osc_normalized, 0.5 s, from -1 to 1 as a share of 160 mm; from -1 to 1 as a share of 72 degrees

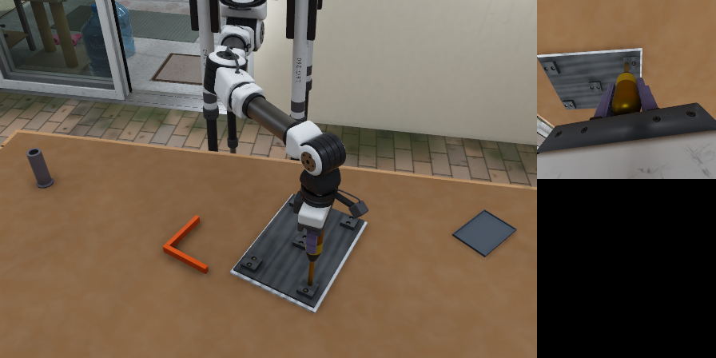R 862 281 932, 0 1 -100, 98 -18 0, 35. Base. Camera 1552 299 1671, -75 -13 -64, -17 98 1

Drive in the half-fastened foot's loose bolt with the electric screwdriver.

[0.005, -0.002, 0.070, 0.003, -0.001, 0.032, 0.98, 0.000, 0.000, 0.000]
